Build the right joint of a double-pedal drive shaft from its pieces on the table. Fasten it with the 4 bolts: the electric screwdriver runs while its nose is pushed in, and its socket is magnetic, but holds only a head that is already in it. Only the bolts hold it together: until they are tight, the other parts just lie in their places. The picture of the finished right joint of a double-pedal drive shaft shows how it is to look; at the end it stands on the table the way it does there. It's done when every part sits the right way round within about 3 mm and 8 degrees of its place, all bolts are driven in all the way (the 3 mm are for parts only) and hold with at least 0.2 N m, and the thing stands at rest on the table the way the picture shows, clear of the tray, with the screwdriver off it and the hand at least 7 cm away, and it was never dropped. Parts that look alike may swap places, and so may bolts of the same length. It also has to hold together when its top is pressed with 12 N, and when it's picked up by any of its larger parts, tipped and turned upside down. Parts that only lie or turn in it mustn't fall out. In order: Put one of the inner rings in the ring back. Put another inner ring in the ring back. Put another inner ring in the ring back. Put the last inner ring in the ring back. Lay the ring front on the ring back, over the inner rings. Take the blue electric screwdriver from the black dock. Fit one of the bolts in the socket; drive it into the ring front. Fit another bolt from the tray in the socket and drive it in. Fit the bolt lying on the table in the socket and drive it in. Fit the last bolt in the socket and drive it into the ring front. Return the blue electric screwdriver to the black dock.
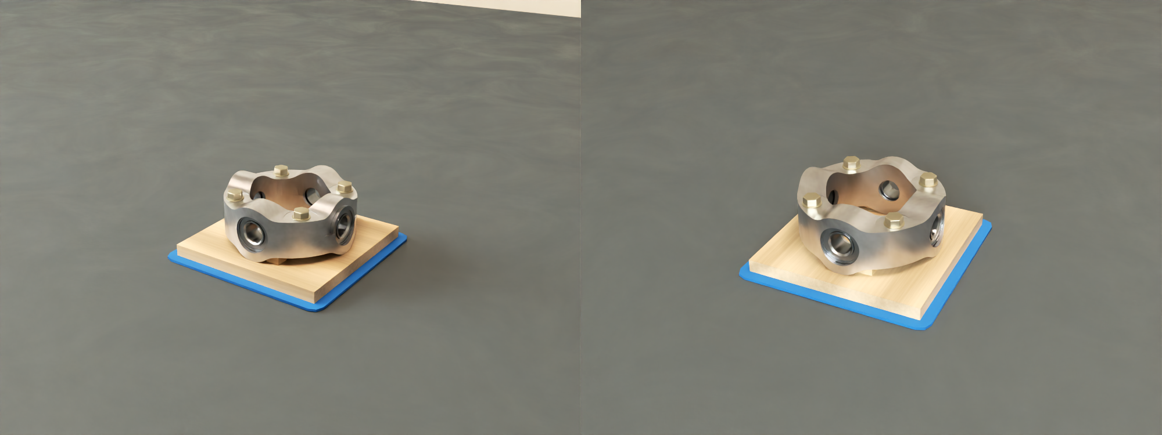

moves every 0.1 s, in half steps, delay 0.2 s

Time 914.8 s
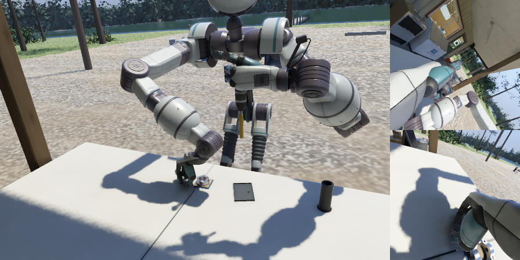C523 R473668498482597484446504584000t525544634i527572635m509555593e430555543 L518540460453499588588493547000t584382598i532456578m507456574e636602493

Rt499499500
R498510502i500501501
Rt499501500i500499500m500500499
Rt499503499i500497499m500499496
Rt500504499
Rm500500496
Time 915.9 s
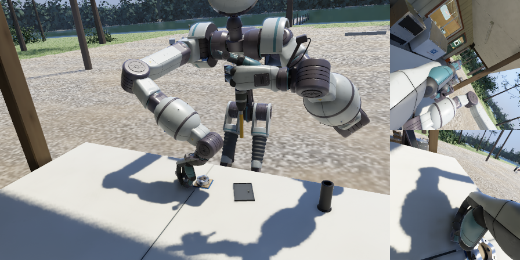C523 R473669498482597484446504584000t525548631i528569633m509554585e430556543 L518540461453500588588493547000t584382598i532456578m507456574e636602493

R500504500m500500496
R498500500t500502500
R498498500i500498500m500501498
Rm500502498
Rt499502500
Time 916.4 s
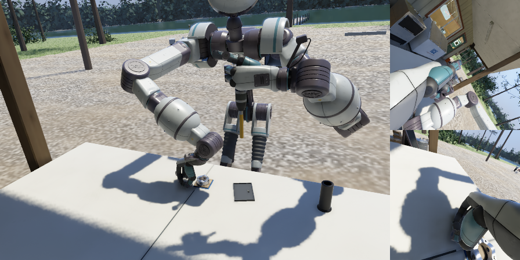C523 R473669498482597484446504584000t525549631i528568633m509554580e430555543 L518540460453499588588493547000t584382598i532456578m507456574e636602493

Ri500498500
Rt500502500
Rt500502500
Rt500503499i500498499
hold
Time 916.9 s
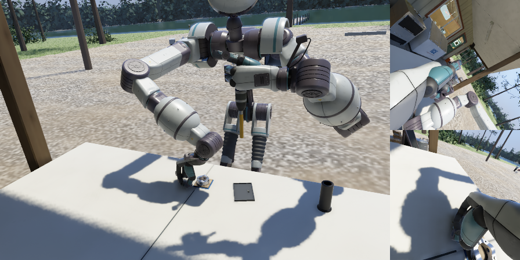C523 R473668499482597484446504584000t524550632i528567634m509556578e430555543 L518540460453500588588493547000t584382598i532456578m507456574e636602493

Rt501503499i501497499
hold
hold
R500500500i500497499
hold
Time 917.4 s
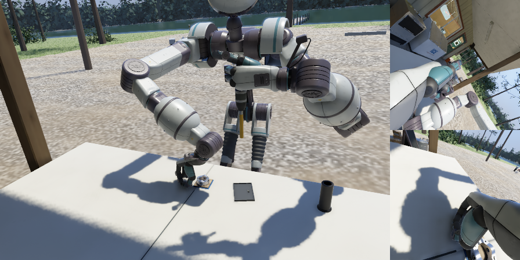C523 R473668499482597484446504584000t524550632i528567634m509556578e430555543 L518540460453499588588493547000t584382598i532456578m507456574e636602493

hold
hold
Rt501504498
hold
hold
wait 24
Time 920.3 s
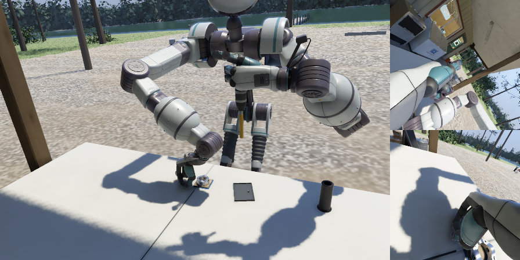C523 R473668498482597484446504584000t524550632i528566634m509556578e430555543 L518540460453499588588493547000t584382598i532456578m507456574e636602493

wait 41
R500496500t500503499
R500490500t500502499i500498499m500499501
R500482500i500499499m500499502
R500474500m500499503
R500478498t500501500i500499500m500500503
R500490498m500500503
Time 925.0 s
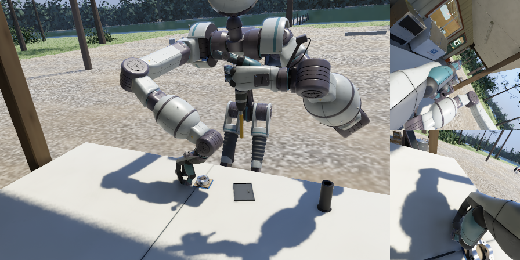C523 R473666499482597484446504584000t524550632i528567635m509555580e429554543 L518540460453499588588493547000t584382598i532456578m507456574e636602493

R500498500m500500503
Rm500499503
hold
Rm500500502
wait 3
Rm500500501
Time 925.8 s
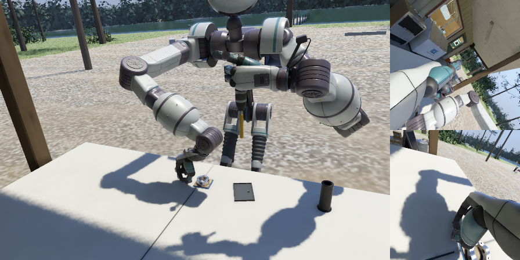C523 R473663498482597484446504584000t524550633i528566635m509555587e428552544 L518540460453499588588493547000t584382598i532456578m507456574e636602493

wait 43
Rt501501500
hold
hold
hold
hold
hold
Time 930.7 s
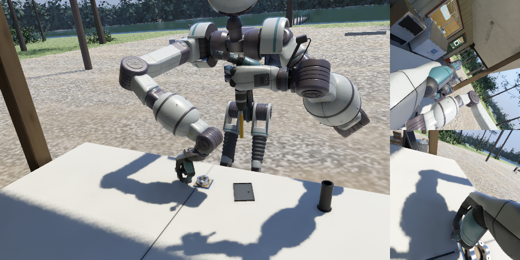C523 R473663498482597484446504584000t525550633i528566635m509555587e428552544 L518540460453499588588493547000t584382598i532456578m507456574e636602493

hold
Rt500501499
hold
hold
hold
hold
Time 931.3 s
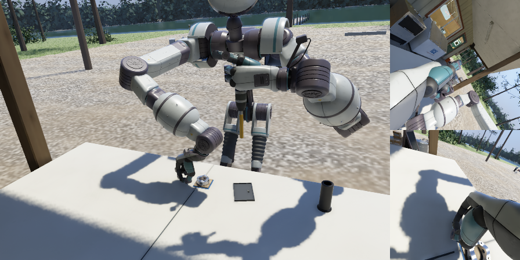C523 R473663498482597484446504584000t525550633i528566635m509555587e428552544 L518540460453499588588493547000t584382598i532456578m507456574e636602493

hold
hold
hold
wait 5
R502496500500514502500e504496497
R502490500500528502500
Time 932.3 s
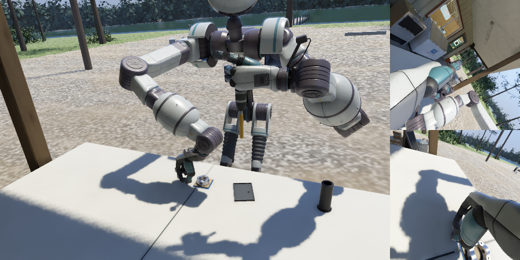C523 R473663498482597484446504584000t525550633i528566635m509555587e428552544 L518540460453499588588493547000t584382598i532456578m507456574e636602493

R502486500500536502500
R502488502500538502500
R500488500500538502500
R500486498500536502500
R499486496503536504500e500502500
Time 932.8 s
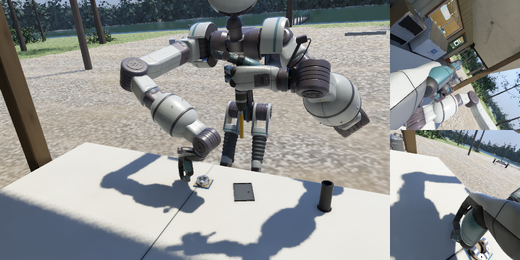C523 R474660499476597490471503596000t525550633i528566635m509555587e429554544 L518540460453499588588493547000t584382598i532456578m507456574e636602493

R499486494503538504500
R499486496500538502500
R497488496500536502500
R495490497500536502500e493502507
R498492498500536502500
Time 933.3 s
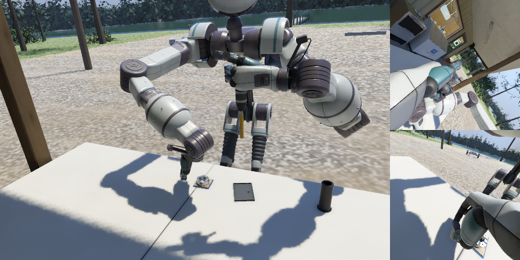C523 R473657498472596500506502600000t525550633i528566635m509555587e428556544 L518540460453499588588493547000t584382598i532456578m507456574e636602493

R497490494500538502500
R497490494502538502500
R495488495500536502500e489500510
R495490497500536502500
R495488497500538502500
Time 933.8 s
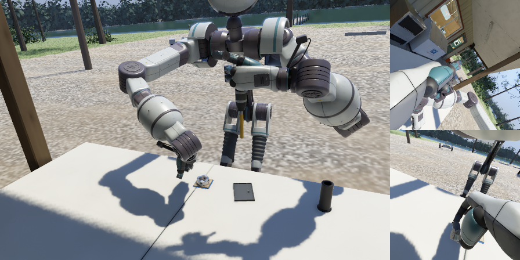C523 R472654497471595512543502590000t525550633i528566635m509555587e425557547 L518540460453499588588493547000t584382598i532456578m507456574e636602493

R497490496500538502500
R495490495500536502500e482498515
R495490497500536502500
R493490497500536502500
R493488495500538502500 L498496502
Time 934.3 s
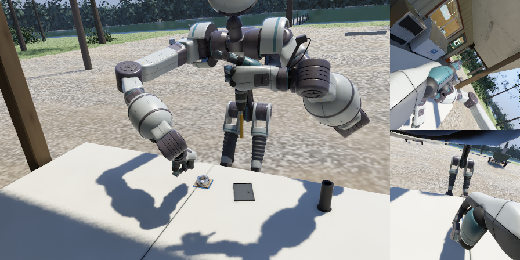C523 R471651496475594522571503570000t525550633i528566635m509555587e421557551 L518540460453499588588493547000t584382598i532456578m507456574e636602493

R493488497502538502500e481496521 L487486508
R493488495504536501500 L472470514
R493488495506536499500 L455454523
R493492497508536499500 L440448531
R491490497510536499500e486502516 L423452540
